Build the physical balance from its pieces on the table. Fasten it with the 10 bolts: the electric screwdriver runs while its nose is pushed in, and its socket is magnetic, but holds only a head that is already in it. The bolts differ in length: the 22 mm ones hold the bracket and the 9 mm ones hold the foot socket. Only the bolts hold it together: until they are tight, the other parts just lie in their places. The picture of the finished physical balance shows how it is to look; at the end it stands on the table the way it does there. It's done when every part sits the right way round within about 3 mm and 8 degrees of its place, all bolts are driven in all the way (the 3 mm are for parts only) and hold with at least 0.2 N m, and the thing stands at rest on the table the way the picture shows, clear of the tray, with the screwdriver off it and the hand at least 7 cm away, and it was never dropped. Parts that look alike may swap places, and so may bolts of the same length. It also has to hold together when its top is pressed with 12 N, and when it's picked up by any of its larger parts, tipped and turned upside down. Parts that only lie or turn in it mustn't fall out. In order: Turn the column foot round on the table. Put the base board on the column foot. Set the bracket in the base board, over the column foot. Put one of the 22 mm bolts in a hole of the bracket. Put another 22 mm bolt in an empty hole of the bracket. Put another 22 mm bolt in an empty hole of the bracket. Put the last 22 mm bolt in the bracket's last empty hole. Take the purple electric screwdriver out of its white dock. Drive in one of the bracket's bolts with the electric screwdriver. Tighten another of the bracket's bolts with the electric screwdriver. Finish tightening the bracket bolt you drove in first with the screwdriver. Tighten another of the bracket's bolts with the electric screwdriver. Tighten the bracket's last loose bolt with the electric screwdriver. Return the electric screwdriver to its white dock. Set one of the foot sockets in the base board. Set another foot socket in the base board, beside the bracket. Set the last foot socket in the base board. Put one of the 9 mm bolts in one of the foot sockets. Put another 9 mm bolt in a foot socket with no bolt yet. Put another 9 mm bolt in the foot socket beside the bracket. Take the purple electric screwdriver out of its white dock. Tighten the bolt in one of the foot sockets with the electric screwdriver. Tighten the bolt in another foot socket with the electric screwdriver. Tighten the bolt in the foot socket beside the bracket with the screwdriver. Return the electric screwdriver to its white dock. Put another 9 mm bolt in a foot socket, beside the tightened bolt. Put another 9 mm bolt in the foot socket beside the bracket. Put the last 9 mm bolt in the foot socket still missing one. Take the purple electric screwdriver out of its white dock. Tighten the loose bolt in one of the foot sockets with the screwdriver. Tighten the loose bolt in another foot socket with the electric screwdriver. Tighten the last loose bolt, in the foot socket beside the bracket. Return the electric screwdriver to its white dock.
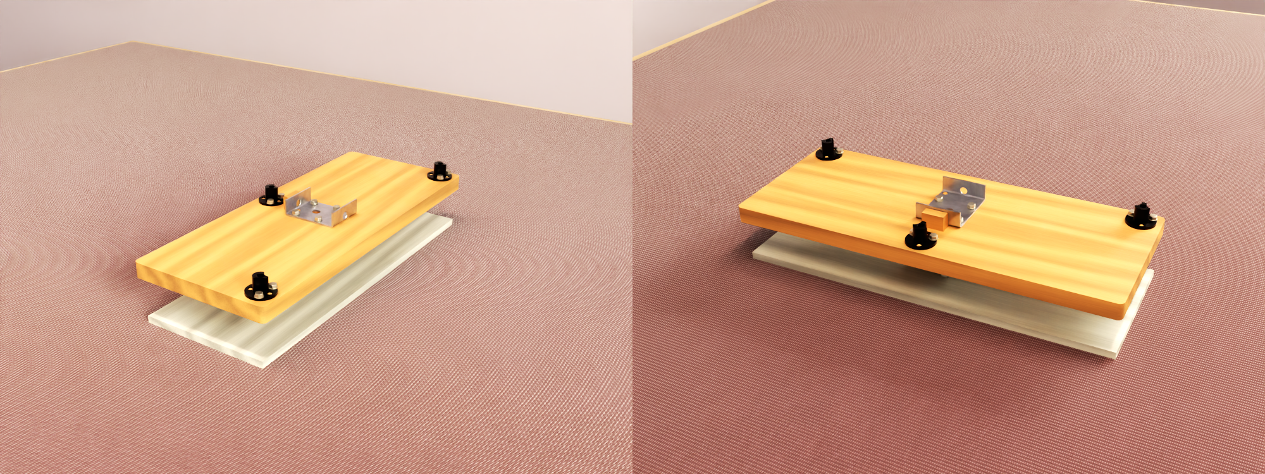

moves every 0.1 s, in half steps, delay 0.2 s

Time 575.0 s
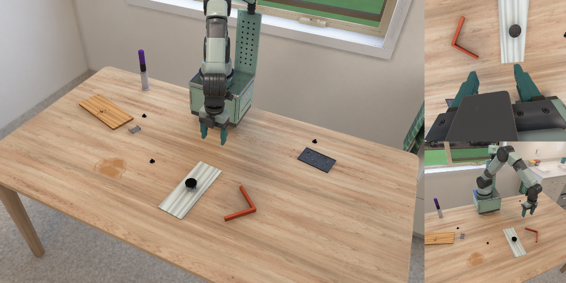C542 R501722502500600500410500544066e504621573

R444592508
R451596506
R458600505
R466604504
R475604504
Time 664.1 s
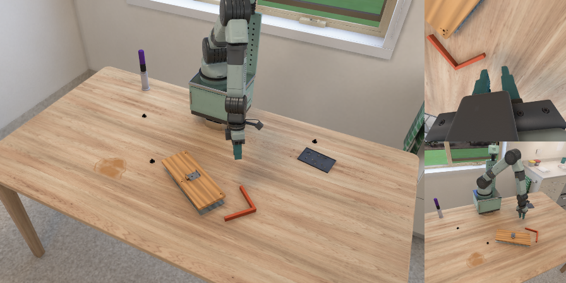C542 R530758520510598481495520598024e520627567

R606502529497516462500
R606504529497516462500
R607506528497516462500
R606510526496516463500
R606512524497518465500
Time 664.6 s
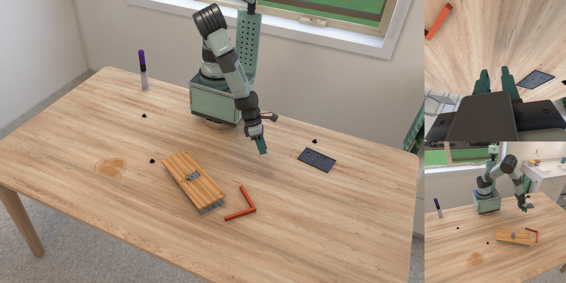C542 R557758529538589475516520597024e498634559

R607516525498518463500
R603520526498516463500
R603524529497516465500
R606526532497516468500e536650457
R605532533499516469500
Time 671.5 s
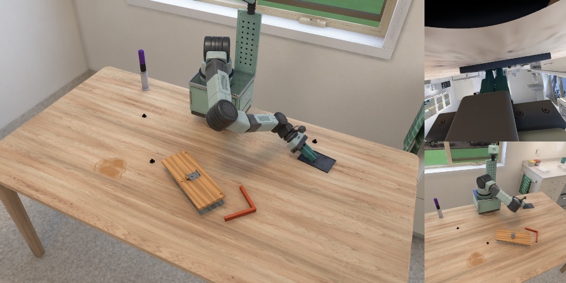C542 R617786547573550453554500584006e510721539

R470436489505496507500
R447432481506492511500
R427438476511488515500
R414448470512486519500
R405458468512484522500e427352517
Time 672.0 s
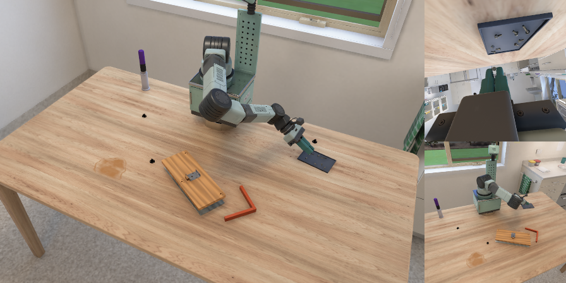C542 R608772544572556458550500586006e504706536

R401466469511482524500
R400470471512480525500
R400476473513480528500
R398480475511480529500
R394482476510480531500
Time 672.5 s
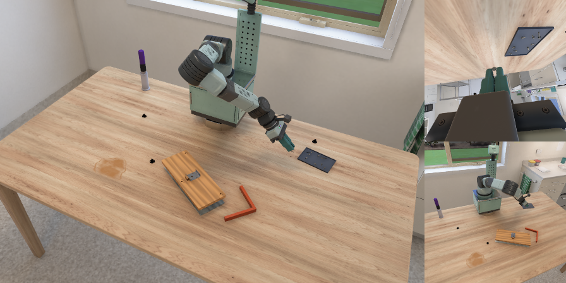C542 R583762536563573475536500593006e486669541

R393486478510478531500
R394488476509478532500
R393488475509476535500
R391488477506476538500
R390490475505476539500e568462532
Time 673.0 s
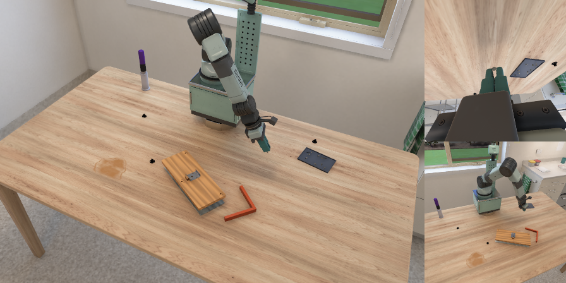C542 R556758531544589492518500598006e494637557

R391496474502476540500
R391500474502474540500
R391502474500474541500
R393506472499474540500
R395510472495474538500
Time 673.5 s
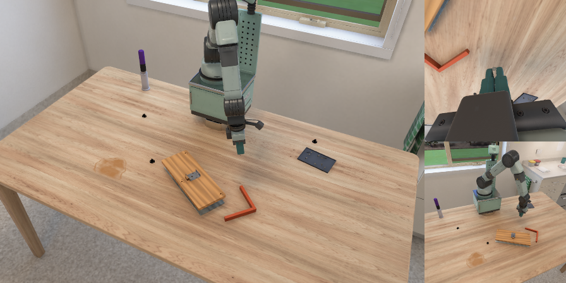C542 R528757524513599501496499600006e509628564

R395514472495476538500
R391516471492476539500
R391520471492476536500
R395524472492476533500
R397530474490478532500
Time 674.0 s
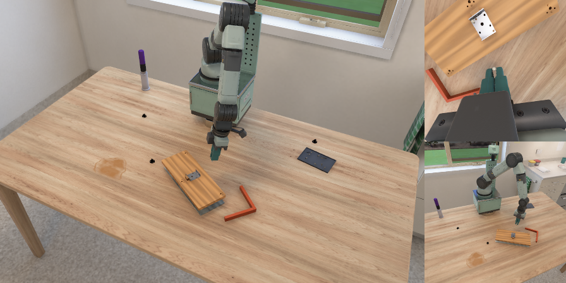C542 R501759517481598496475499597006e519632562

R417538478491482527500
R443544486494488519500
R467542489495492512500
R487532496
R497522500
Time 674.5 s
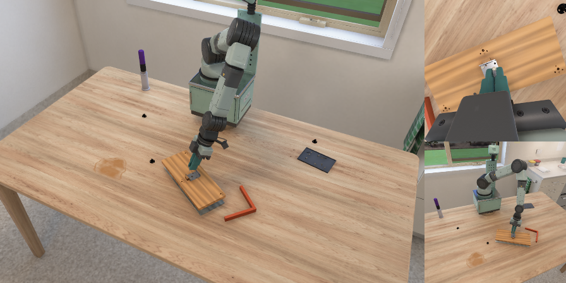C542 R480769512462591485462499592006e527643554

hold
hold
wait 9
R500500497
R500502497
R500504500
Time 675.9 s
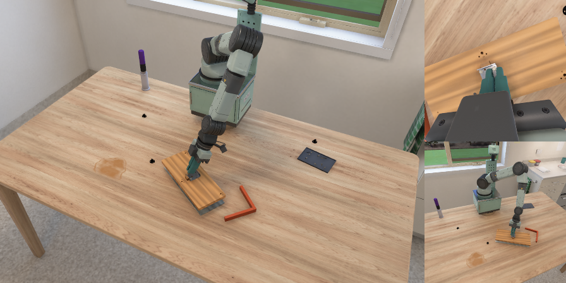C542 R479772512461590484461499592006e530648552

R500506500
R500508500
R500508500
R500510500
R500510500
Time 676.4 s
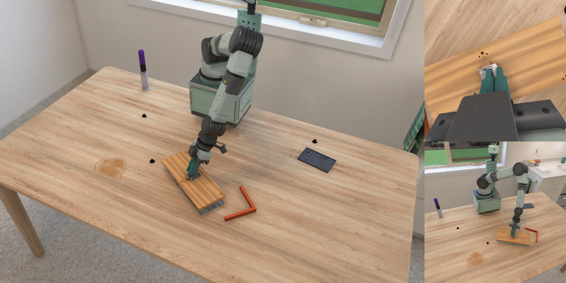C542 R479773512460590484461499592006e530649551

hold
R500502500
hold
hold
hold
hold
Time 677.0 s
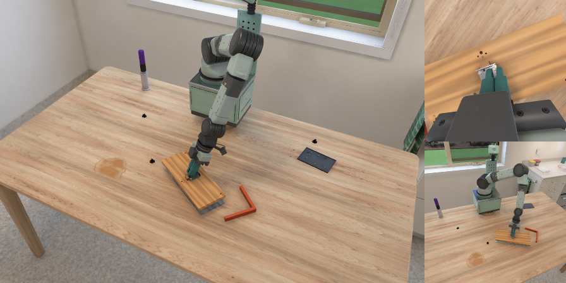C542 R479775512461590484461499592006e530651550

hold
R500500500500500500505
R500500500500500500504
hold
hold
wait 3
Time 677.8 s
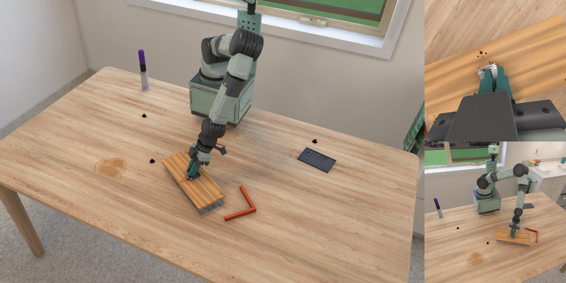C542 R479775512461590484461499592010e530651550

hold
hold
hold
hold
hold
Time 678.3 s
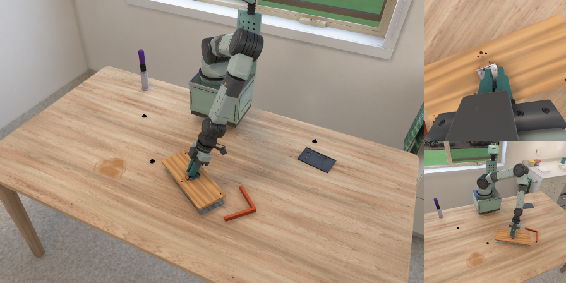C542 R479775512461590484461499592010e530651550

hold
hold
hold
hold
hold
